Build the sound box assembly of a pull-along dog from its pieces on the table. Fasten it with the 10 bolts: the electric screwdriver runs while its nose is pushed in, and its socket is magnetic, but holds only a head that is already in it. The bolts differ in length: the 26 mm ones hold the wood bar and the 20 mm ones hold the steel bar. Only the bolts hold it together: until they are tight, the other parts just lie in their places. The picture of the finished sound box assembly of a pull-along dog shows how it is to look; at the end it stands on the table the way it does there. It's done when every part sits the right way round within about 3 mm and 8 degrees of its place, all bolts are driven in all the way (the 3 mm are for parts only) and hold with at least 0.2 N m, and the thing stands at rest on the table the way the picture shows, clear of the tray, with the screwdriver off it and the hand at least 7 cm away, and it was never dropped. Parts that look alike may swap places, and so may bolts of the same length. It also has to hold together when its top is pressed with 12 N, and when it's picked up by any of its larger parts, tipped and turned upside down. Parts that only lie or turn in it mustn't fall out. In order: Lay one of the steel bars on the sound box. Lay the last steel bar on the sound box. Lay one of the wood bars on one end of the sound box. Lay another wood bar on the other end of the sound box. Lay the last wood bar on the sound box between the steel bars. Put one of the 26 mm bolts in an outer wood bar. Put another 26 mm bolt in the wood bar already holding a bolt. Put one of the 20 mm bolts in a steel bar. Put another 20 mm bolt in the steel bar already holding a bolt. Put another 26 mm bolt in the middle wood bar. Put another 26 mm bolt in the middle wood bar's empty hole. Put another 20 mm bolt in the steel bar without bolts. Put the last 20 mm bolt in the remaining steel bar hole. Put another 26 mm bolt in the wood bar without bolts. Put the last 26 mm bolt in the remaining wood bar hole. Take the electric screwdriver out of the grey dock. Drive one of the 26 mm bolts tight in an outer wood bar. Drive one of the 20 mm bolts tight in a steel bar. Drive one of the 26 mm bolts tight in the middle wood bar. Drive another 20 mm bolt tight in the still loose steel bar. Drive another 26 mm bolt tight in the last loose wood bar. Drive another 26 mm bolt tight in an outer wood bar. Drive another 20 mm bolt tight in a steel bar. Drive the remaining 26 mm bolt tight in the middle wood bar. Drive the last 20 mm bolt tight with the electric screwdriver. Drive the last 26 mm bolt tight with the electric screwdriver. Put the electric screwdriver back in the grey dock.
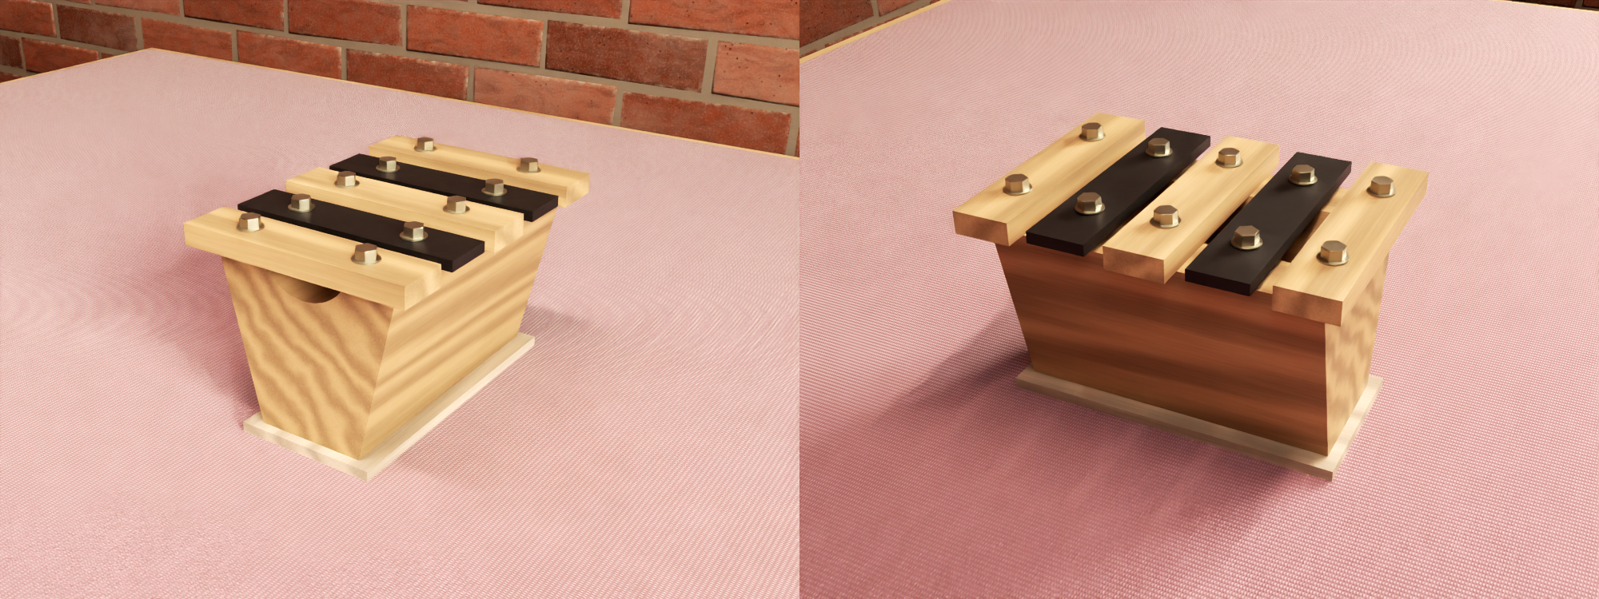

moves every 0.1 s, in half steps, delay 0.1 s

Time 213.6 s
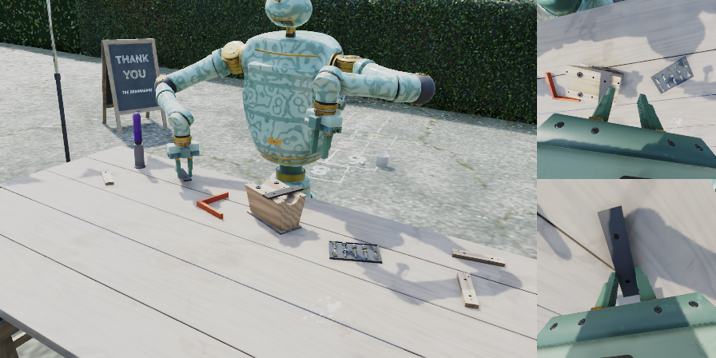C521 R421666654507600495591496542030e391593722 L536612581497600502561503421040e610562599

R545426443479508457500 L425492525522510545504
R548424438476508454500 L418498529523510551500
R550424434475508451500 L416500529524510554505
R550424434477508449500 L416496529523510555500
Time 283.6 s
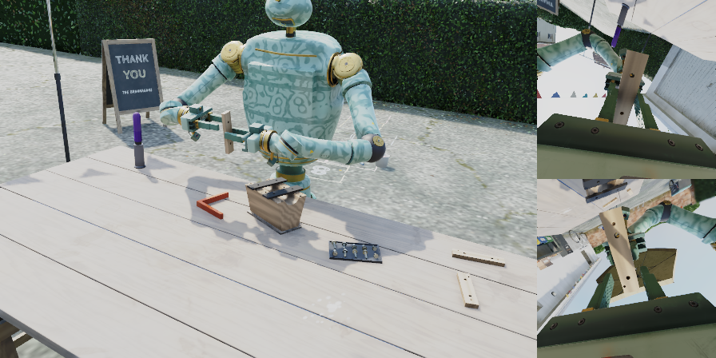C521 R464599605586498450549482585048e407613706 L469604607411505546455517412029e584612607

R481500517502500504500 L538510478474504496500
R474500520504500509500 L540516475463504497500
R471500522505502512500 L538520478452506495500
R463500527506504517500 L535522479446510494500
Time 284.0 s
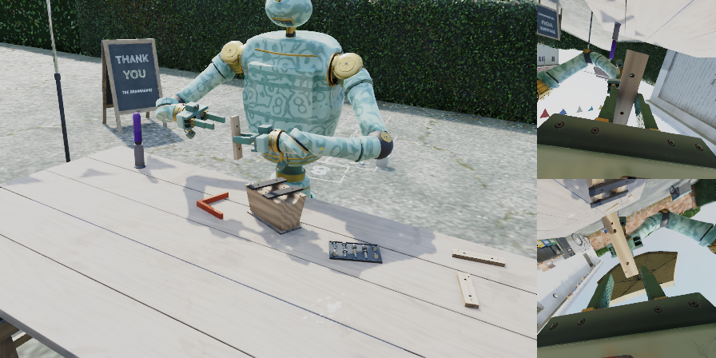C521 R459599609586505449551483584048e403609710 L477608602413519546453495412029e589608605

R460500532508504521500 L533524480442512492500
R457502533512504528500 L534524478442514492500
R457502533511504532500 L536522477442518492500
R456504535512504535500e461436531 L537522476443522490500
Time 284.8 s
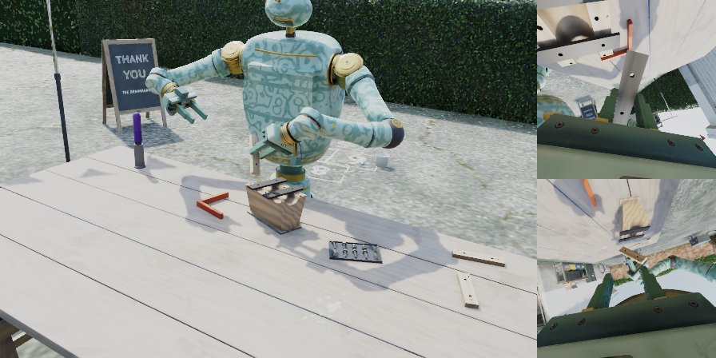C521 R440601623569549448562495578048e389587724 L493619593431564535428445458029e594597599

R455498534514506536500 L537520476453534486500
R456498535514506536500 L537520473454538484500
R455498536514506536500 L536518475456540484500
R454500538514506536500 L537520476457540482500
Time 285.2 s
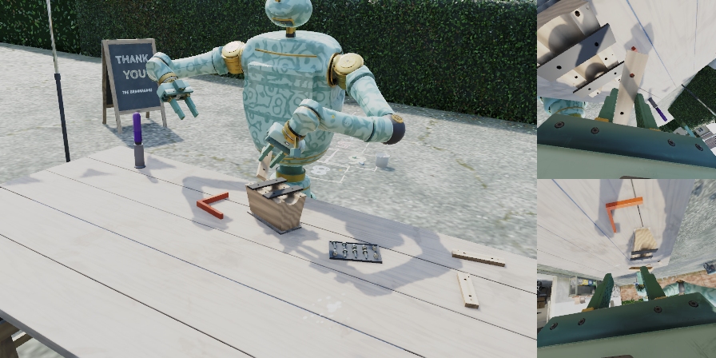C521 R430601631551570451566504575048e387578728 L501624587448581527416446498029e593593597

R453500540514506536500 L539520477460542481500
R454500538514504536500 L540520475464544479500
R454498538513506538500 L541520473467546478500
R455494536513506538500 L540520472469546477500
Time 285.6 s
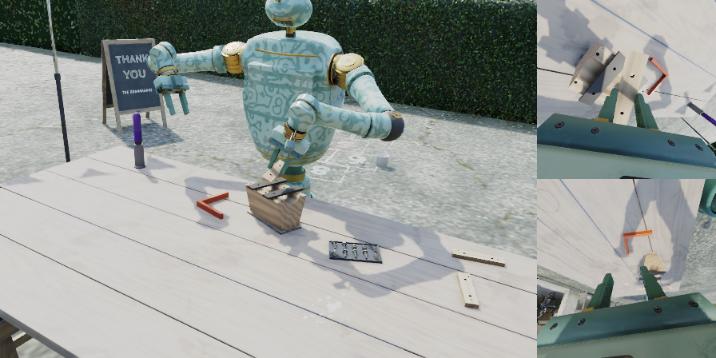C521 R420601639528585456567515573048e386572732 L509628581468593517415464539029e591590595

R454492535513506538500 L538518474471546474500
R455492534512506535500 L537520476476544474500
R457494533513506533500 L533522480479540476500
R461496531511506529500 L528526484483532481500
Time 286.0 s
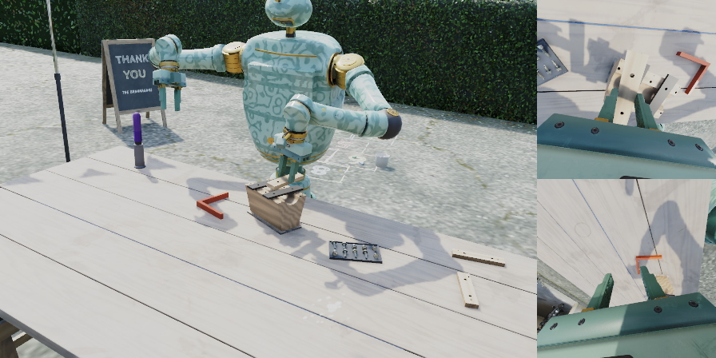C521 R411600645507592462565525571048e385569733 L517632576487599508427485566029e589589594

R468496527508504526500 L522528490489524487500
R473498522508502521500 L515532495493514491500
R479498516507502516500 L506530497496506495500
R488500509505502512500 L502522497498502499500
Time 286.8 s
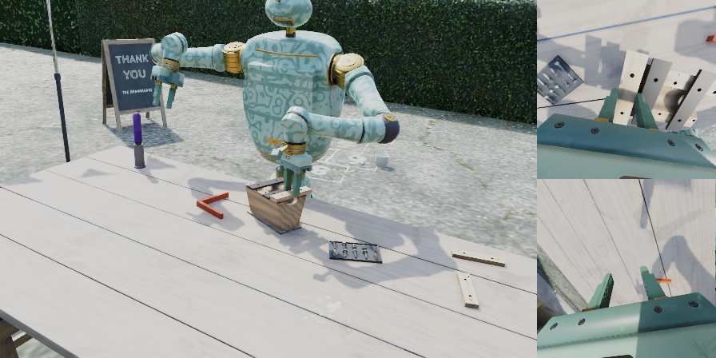C521 R402599652484594469562534571048e385566734 L521641573496600501437497578029e588592595

L500500500
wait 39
L502502501
L502506501
L502508504
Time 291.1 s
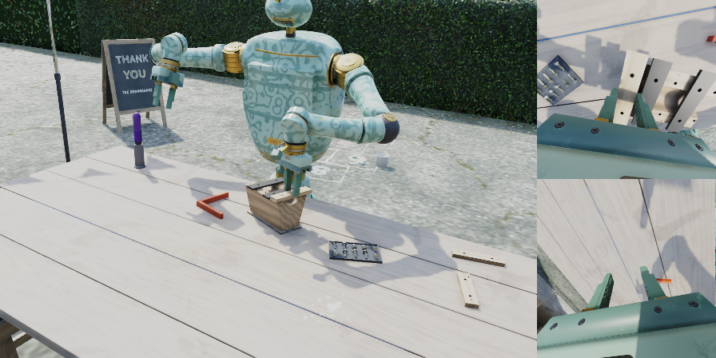C521 R402600651484594469562534571048e385566734 L521642573496600501437497578029e588593596

L501508503502500501500
L501506503
hold
hold
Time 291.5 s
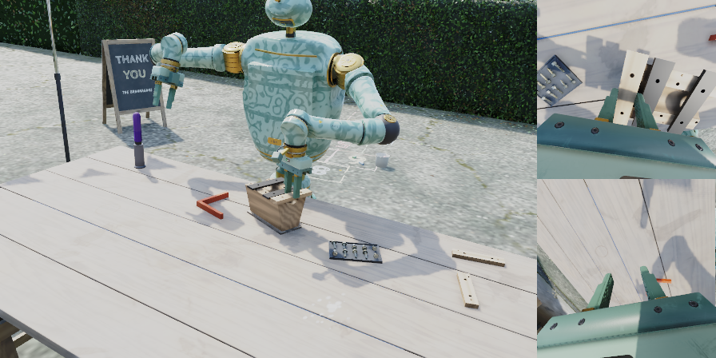C521 R402600651484594469562534571048e385566734 L521643573496600502437496578029e588594596

L500500500
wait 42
L501500503
hold
hold
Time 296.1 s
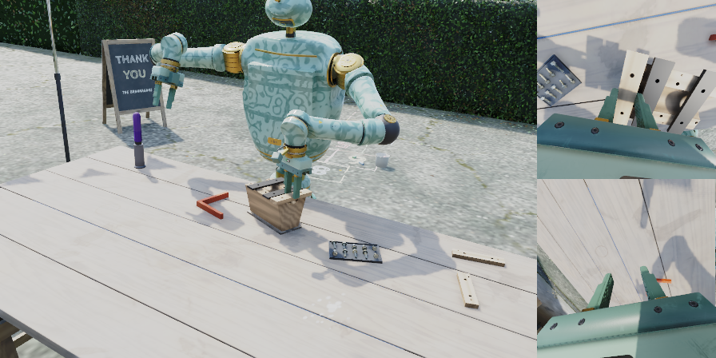C521 R402600651485594469562534571048e385566734 L521643574496600502437496578029e588594596

L502500501
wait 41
L502498501500502500515
L502498501500502500504
hold
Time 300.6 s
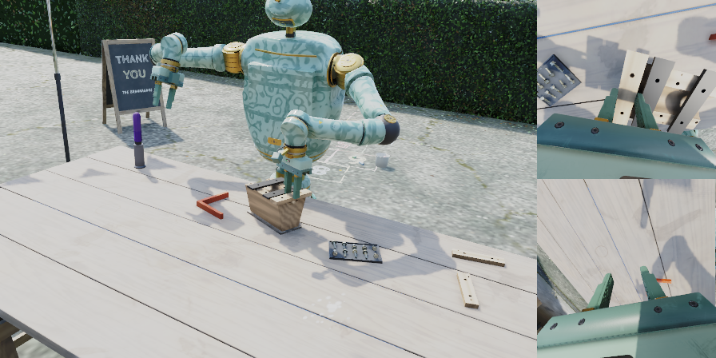C521 R402600651485594469562534571048e385566734 L521643574496600502438496578043e589594596

L499496502
L499492502
L501490503
L502492501
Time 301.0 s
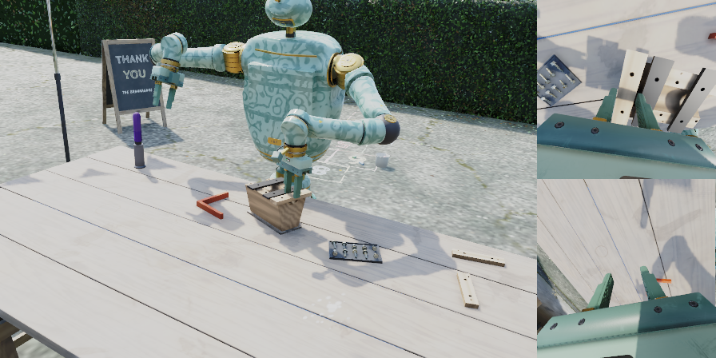C521 R402600651484594469562534571048e385566734 L521642574496600502438496578033e589593596

L502496501
hold
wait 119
L500496500
L499492502
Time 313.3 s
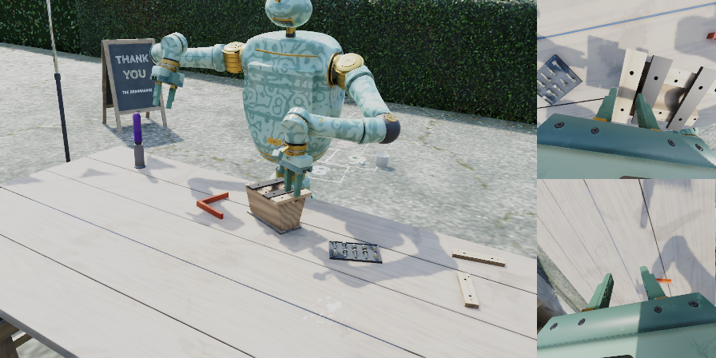C521 R402600651484594469562534571048e385566734 L521642574496600502438496578033e589593596

L499486502500498500500
L502480501500496500500
L504474505500492500500
L513474510500482500500
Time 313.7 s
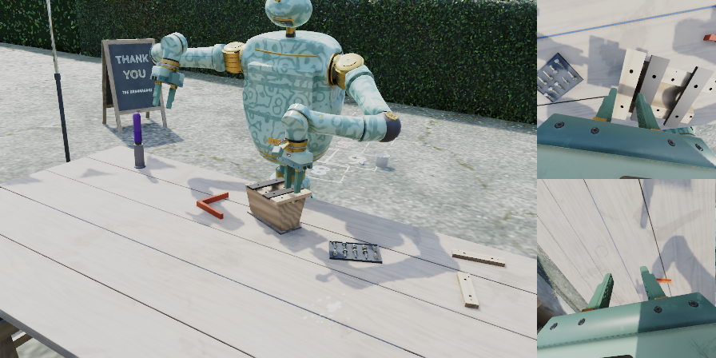C521 R402600651484594469562534571048e385566734 L521638574496600502435496576033e589590595

L522476518500472500500
L531484525500460500500
L538490534500452500500
L541496533501446498500
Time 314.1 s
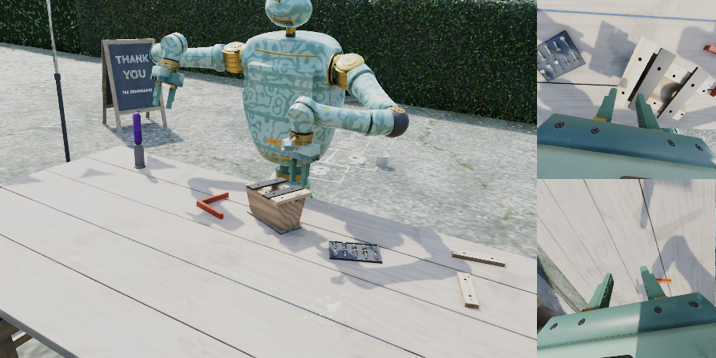C521 R402600651485594469562534571048e385566734 L527634580495600500417496556033e597586596

L543500534501442498503
L542502536501442498500
L542500539500442500508
L542500539500442500500
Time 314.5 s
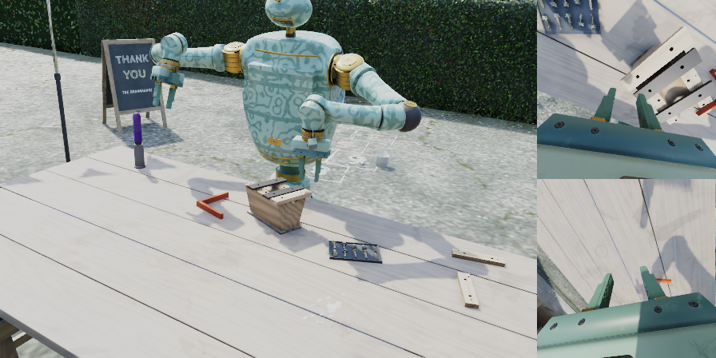C521 R402600651485594469562534571048e385566734 L536634587496600498401496517044e606582599

L541504538501442498509
L536512533501442498500
R500498500 L532520528500442500500
L528530523502442501500
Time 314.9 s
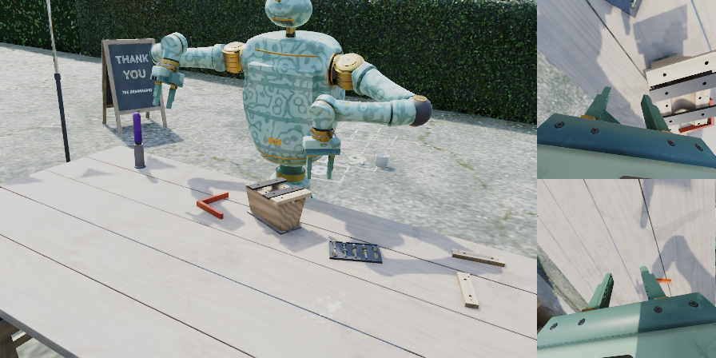C521 R402599651485594469562534571048e385566734 L543637595497600496403497475053e614579604

L524538519502442501500
L520544514500442500500
L516550512500442500500
L518552513500442500500
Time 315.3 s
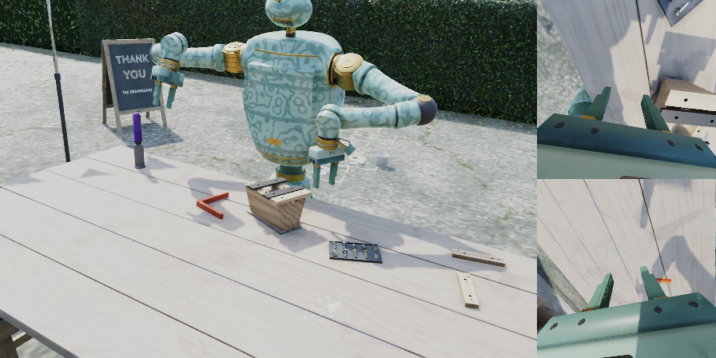C521 R402599651485594469562534571048e385566734 L547646598498600496423496436053e618580607

L518552513500442500500
L515548514500444500500
L512544512500448500500
L508536510500458500500
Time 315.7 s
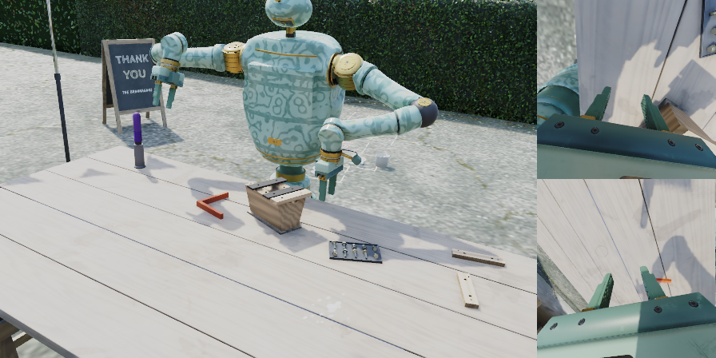C521 R402599651484594469562534571048e385566734 L550656601500600496451497413053e619582609

L508526507500466500500
L506516506500478500500
L504510505500488500500
hold
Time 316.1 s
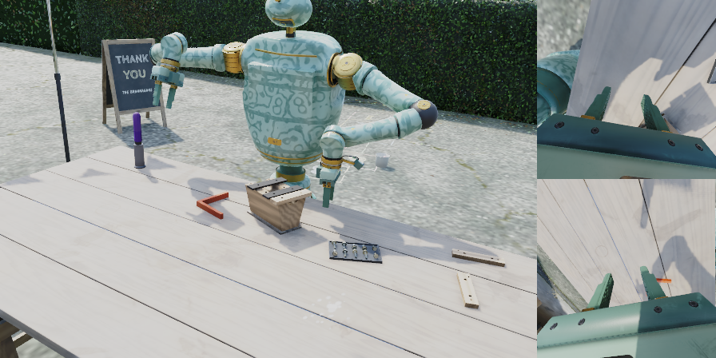C521 R402599651484594469562534571048e385566734 L551661602501600496472497404053e620584610

L502500501500498500500
hold
hold
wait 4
B500501500
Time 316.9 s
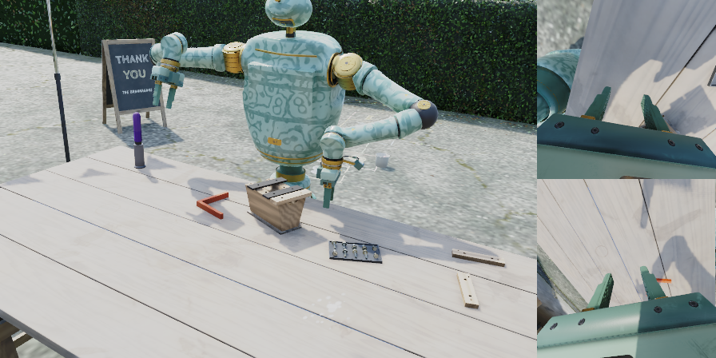C521 R402599651484594469562534571048e385566734 L551661602501600496472497404053e620584610

B500506500
B500513500
B500520500
B500526500
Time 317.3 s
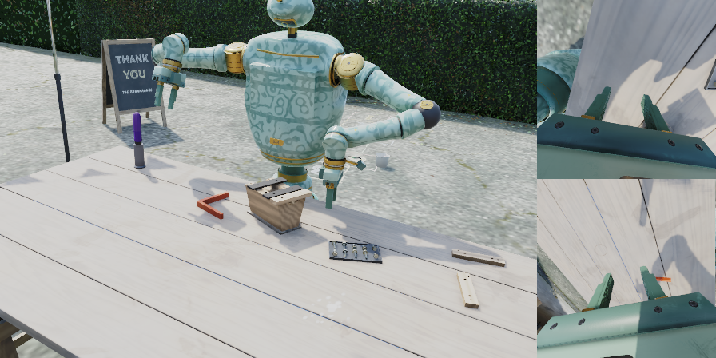C521 R406599649485594469562534571048e390566731 L556661600501600496472497404053e624584608

B500532500
B500538500
B500543499
B500548499
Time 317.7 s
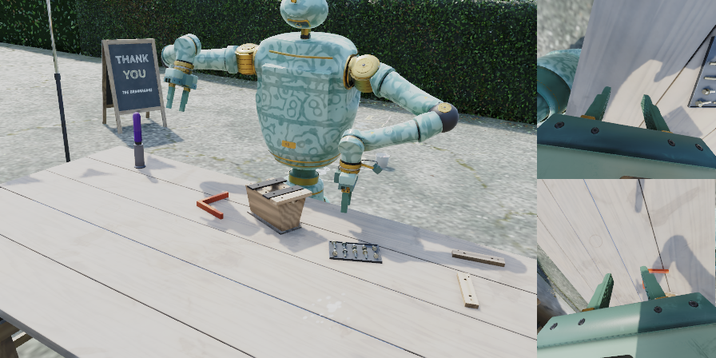C521 R418599643485594469562534571048e399566726 L567661593501600496472497404053e634584603

B500552500
B500556500
B499558500
B499561500
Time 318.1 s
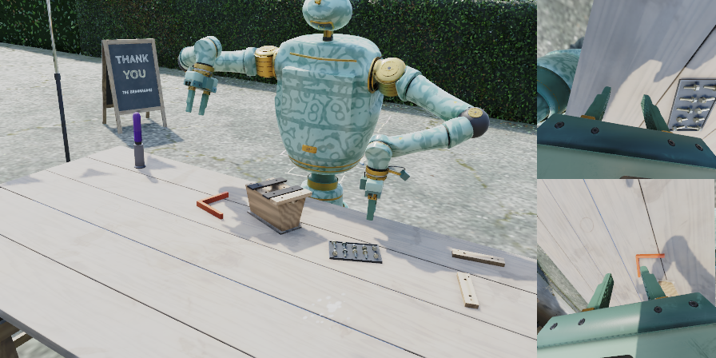C521 R440599630485594469562534571048e423566713 L589661581501600496472497404053e658584589

B500561499
B500562499
B500561500
B500560500
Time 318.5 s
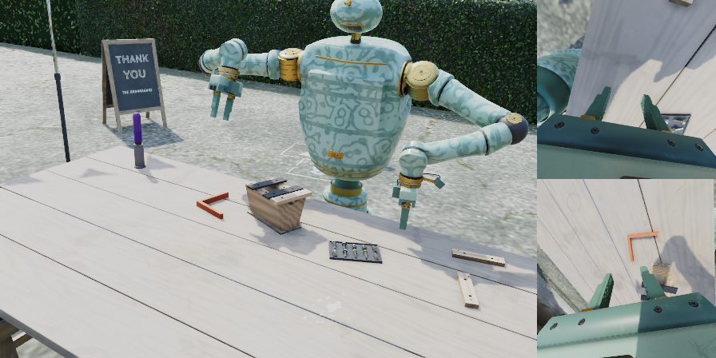C521 R463599618484594469562534571048e446566700 L612661568501600496472497404053e680584576

B500557500
B500554500
B500551500
B500547499
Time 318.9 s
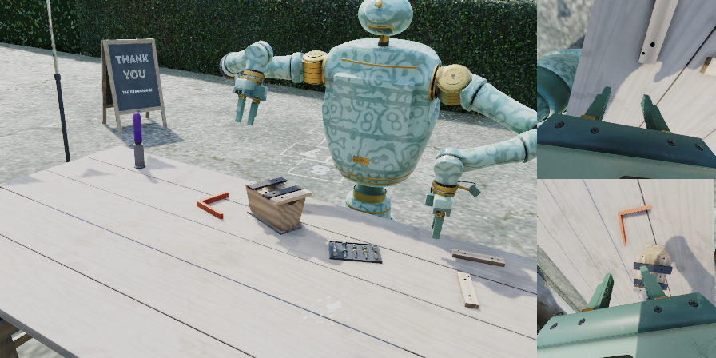C521 R483599606484594469562534571048e466566689 L632661556501600496472497404053e701584565

B500542499
B500536500
B499530500
B499524500
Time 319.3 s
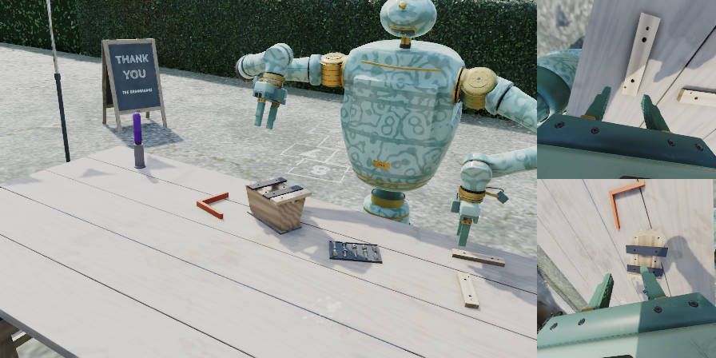C521 R497599599484594469562534571048e480566681 L645661549501600496472497404053e714584557

B500517500
B500510500
hold
hold
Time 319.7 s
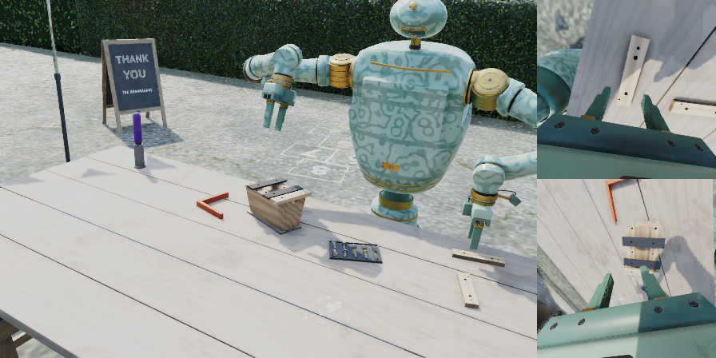C521 R501599596484594469562534571048e484566679 L650661546501600496472497404053e718584555

L499498502
hold
hold
hold
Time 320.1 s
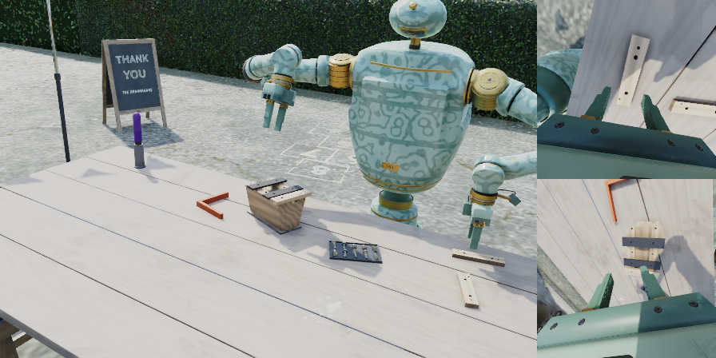C521 R501599596484594469562534571048e484566679 L650661546501600496472497404053e718584555

hold
hold
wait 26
L500502500
L500508500
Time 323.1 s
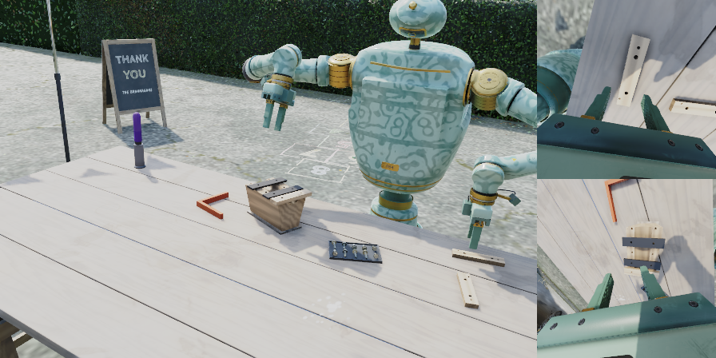C521 R501599597484594469562534571048e484566679 L649661546501600496472497404053e718584555

L499518502
L496530500
L494536499
L494534499
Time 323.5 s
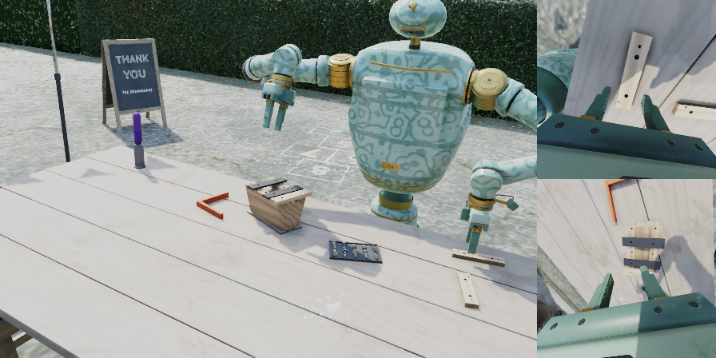C521 R501599597484594469562534571048e484566679 L649667546501600496472497404053e716587554

L497528501
L500518500
L500510500
hold
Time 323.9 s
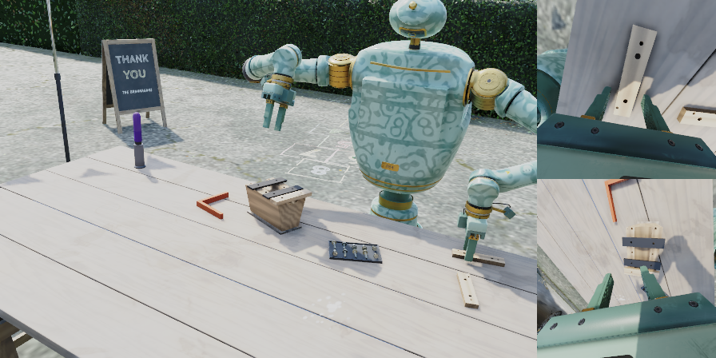C521 R501599597484594469562534571048e484566679 L648671546501600496472497404053e715590554

hold
L500498500500500500486
hold
hold
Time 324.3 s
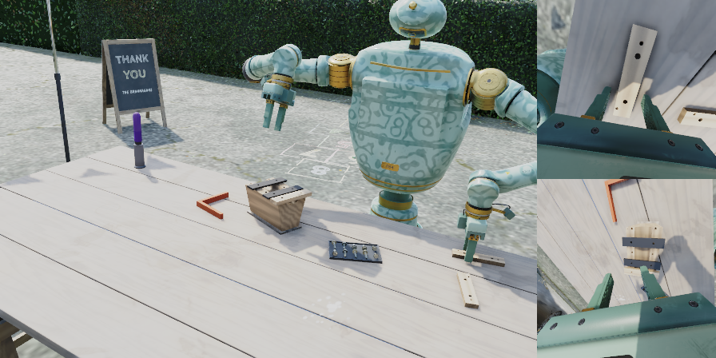C521 R501599597484594469562534571048e484566679 L648672546501600496472497404039e715590554

hold
L502500501500500500469
hold
hold
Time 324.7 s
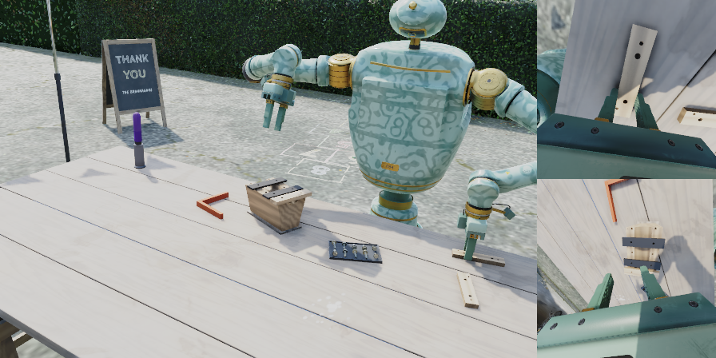C521 R501599597484594469562534571048e484566679 L648672546501600497472497404029e715590554

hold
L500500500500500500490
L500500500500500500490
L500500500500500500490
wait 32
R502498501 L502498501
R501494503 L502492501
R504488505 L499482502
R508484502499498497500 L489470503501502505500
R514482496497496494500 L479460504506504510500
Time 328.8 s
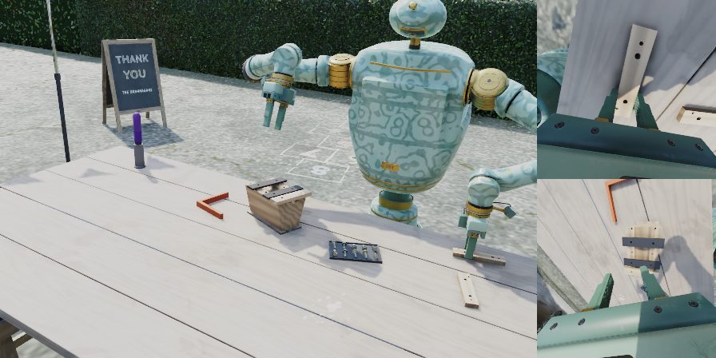C521 R501598597484594469562534571048e484566679 L648670546501600496472497404029e716589554

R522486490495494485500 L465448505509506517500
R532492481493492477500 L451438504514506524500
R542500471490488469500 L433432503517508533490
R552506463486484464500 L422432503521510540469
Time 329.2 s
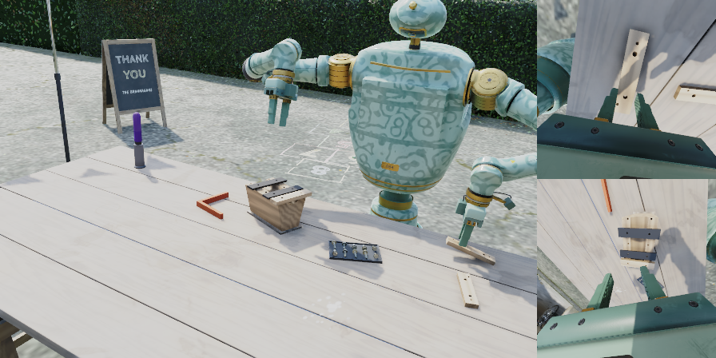C521 R507596594498593465562529573048e484566678 L639657547486599504468500405030e717584553

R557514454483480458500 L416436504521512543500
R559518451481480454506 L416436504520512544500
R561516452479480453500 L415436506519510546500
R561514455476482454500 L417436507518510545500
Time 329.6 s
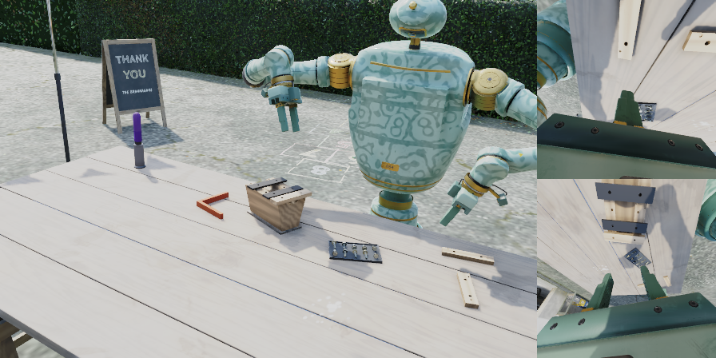C521 R520599584531584456559519578054e484573676 L622643548458589520460502408000e714585551

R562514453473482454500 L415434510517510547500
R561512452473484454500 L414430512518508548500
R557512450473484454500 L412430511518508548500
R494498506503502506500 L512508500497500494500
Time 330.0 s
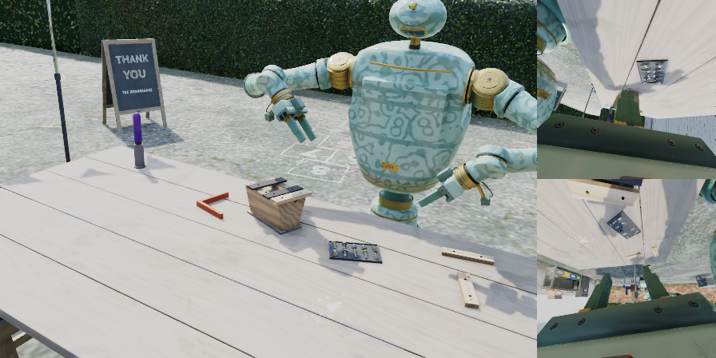C521 R531601575558564450555515582054e486581674 L606631550437570533454500411000e710589550

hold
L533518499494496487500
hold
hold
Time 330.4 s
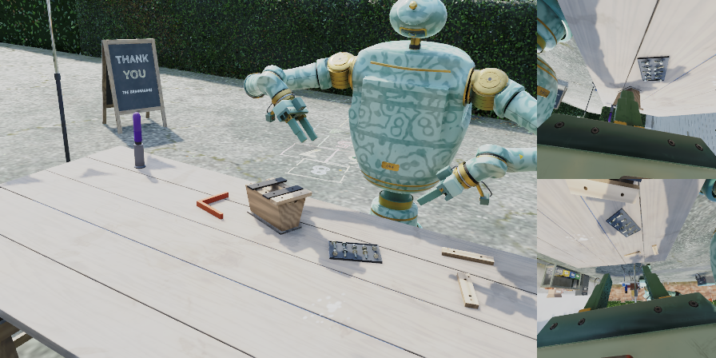C521 R531600576556566450555515582054e486580674 L608632550438572531454500411000e711588550

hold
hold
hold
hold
